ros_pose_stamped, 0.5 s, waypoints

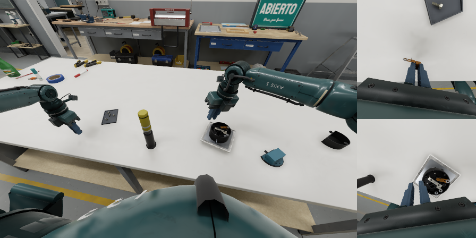R 527 -56 136, 4 19 -98, 45 -88 -16, 14. L 399 554 53, -1 -5 -100, -20 -98 5, 8. Base. Camera 109 15 522, 69 13 -71, 18 -98 0
right_pose: {position: {x: 0.5266, y: -0.0555, z: 0.1364}, orientation: {x: -0.969, y: -0.228, z: -0.040, w: 0.091}}
right_gripper: {position: 0.0140}
left_pose: {position: {x: 0.3986, y: 0.5544, z: 0.0533}, orientation: {x: 0.995, y: -0.100, z: -0.004, w: 0.027}}
left_gripper: {position: 0.0079}
base: {forward: 0.0000, left: 0.0000, turn_left: 0.000}

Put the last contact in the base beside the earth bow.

right_pose: {position: {x: 0.5105, y: 0.0586, z: 0.1609}, orientation: {x: -0.864, y: -0.441, z: -0.140, w: 0.201}}
left_pose: {position: {x: 0.4293, y: 0.4360, z: 0.0765}, orientation: {x: 0.927, y: -0.342, z: 0.012, w: 0.151}}
left_gripper: {position: 0.0052}
